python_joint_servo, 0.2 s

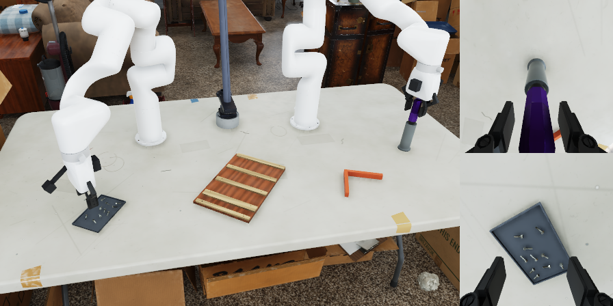R joints 20 18 -44 125 19 43 24, 498 -520 87, 0 0 -100, -87 -49 0, 71. L joints 6 -13 -54 133 -13 55 71, 321 647 180, 0 0 -100, 93 36 0, 52. Camera 1471 -266 861, -81 15 -56, 18 98 0
right.servo_j([0.343, 0.322, -0.769, 2.184, 0.324, 0.748, 0.421])
right.gripper.move(0.071)
left.servo_j([0.099, -0.234, -0.944, 2.329, -0.228, 0.968, 1.237])
left.gripper.move(0.052)

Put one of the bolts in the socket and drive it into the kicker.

right.servo_j([0.377, 0.372, -0.812, 2.157, 0.387, 0.761, 0.751])
right.gripper.move(0.031)
left.servo_j([0.098, -0.236, -0.943, 2.330, -0.230, 0.967, 1.238])
